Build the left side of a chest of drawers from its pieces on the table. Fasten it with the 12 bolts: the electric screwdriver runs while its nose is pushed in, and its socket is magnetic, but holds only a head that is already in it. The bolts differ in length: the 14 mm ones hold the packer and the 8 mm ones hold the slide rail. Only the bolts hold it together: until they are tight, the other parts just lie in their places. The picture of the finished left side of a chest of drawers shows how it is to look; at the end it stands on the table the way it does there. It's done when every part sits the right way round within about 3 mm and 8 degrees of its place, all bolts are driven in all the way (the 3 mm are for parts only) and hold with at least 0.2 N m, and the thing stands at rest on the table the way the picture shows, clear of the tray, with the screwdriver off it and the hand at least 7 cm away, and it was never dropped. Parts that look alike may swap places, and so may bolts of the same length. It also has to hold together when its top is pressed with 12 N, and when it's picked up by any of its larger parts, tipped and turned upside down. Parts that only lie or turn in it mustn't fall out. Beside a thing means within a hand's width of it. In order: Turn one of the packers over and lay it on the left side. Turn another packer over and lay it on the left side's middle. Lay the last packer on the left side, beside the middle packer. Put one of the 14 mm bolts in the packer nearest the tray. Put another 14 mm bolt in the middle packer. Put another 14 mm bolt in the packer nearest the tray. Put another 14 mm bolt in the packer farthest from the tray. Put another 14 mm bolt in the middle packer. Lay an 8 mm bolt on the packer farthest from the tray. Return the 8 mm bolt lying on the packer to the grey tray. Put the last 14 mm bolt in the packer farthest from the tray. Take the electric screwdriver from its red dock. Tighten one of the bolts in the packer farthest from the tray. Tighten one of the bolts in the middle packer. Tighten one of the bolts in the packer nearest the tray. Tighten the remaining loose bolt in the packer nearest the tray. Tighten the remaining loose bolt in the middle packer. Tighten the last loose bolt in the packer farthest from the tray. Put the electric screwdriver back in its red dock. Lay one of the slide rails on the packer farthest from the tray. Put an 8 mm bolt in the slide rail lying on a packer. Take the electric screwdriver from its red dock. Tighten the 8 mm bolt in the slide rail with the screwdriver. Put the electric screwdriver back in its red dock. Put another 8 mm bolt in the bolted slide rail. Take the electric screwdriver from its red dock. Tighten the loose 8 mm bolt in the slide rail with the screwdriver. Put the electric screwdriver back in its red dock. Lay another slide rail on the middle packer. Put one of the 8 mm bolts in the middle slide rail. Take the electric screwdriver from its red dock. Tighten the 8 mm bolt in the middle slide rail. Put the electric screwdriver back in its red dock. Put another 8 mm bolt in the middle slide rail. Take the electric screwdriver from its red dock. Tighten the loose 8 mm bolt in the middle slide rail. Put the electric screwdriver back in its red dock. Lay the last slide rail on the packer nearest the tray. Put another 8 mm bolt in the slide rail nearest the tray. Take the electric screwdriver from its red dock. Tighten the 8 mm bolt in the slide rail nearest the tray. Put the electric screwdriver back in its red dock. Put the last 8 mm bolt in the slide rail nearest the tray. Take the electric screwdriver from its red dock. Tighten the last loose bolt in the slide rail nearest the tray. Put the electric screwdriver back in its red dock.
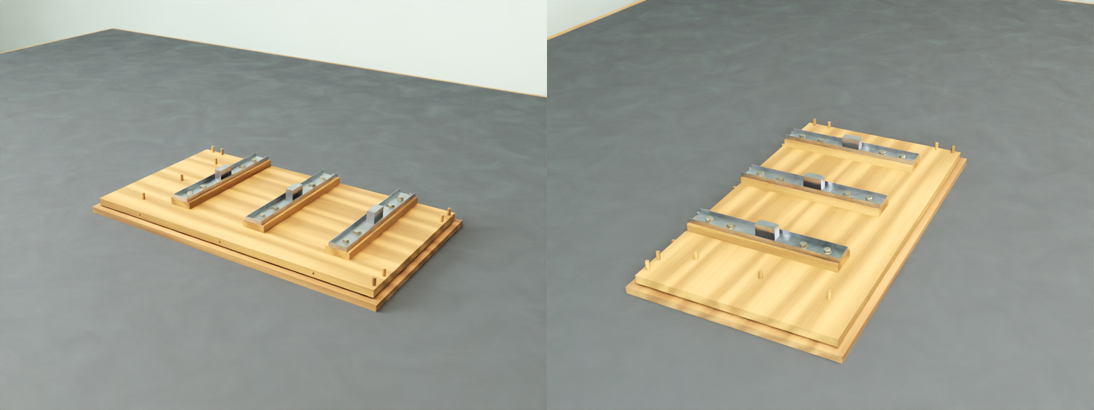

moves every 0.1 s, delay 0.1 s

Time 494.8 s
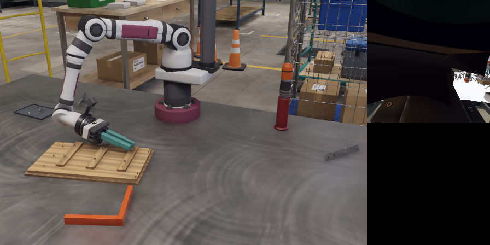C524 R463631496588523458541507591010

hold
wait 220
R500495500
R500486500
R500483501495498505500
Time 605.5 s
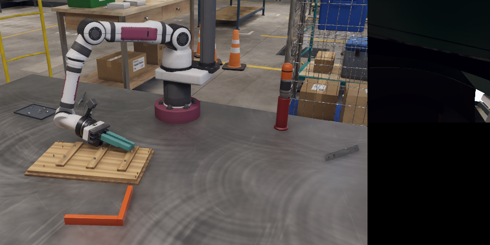C524 R463631497588518455543512589010

R511470503493496506540
R520466506486492511540
R531468511480488515540
R539471515476484518531
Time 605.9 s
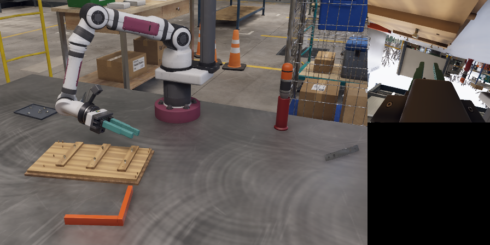C524 R469618498588523459534529589038

R542474516473481519500
R543476517471479520500
R543479517470477519500
R542482517470475518500
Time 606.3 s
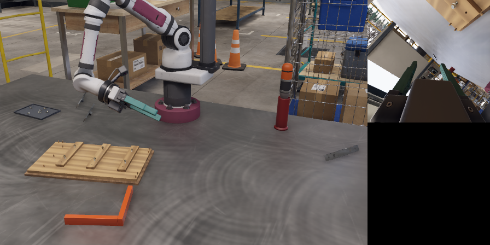C524 R489607506589538473491571569062

R542485517470473517500
R541487517470472515500
R539487517470471513500
R538487517471470512500
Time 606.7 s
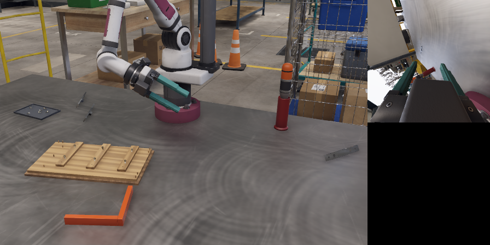C524 R505601512586549486456585529062

R538488516472468511500
R537489516473467509500
R536489517473467507500
R536489517474466505500
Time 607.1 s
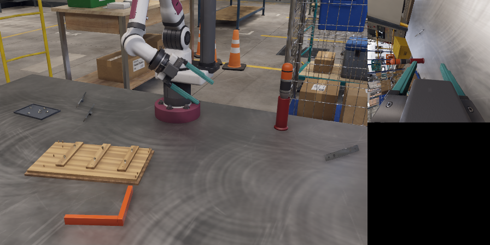C524 R521596519579561503443576469062

R537488516475465504500
R538487515476464502500
R541487514477463500500
R543487514478462499500
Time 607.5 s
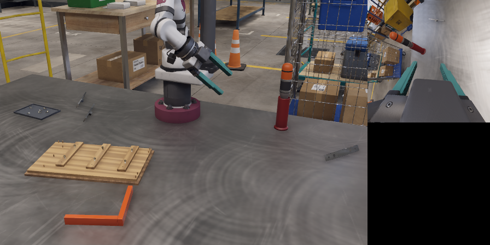C524 R540591527568571520474549417062

R542486516480462498500
R543485517481462496500
R545487516483462494500
R548490517485462493500
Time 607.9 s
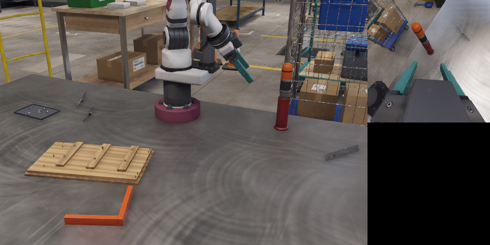C524 R559585534554577534527523406062

R549492517487464492500
R545497517489468492500
R536509514492474493500
R524519510495481494500
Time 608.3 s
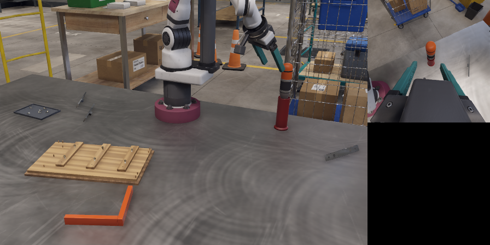C524 R577585541542579545569505428062

R511519505497490496500
R503514502
R500509500
R500505500500500499500
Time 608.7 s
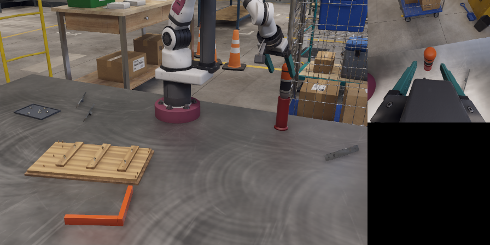C524 R580591542540579547575501434062

hold
hold
hold
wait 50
R500502500500501500500
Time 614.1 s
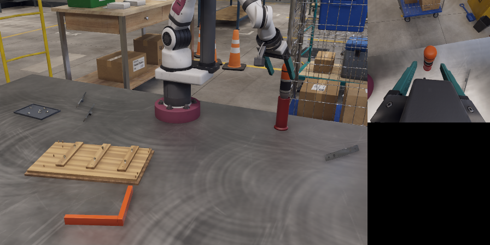C524 R580592542541579547575500434062

R500505501500503500500
R502508504500503500500
R507512507
R509515509
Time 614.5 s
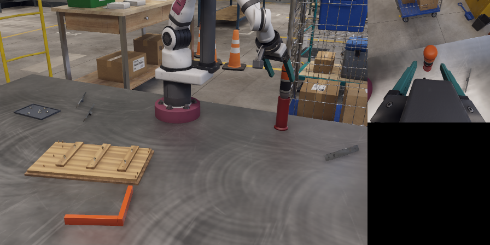C524 R582596544542579545573500432062

R509517510
R509516510
R508513508
R505509506
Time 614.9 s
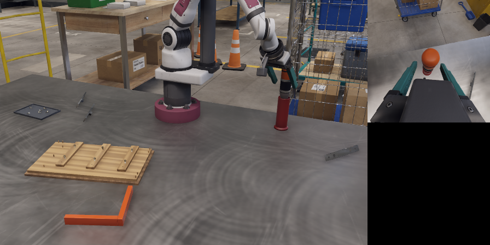C524 R585603548542579545573500432062

R503506504
R502504503
R502503501
hold
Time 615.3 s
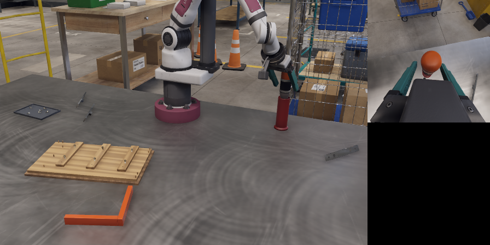C524 R586605549542579545573500432062

R500500500
R500499500500500500460
R500500500500500500460
R500500500500500500460
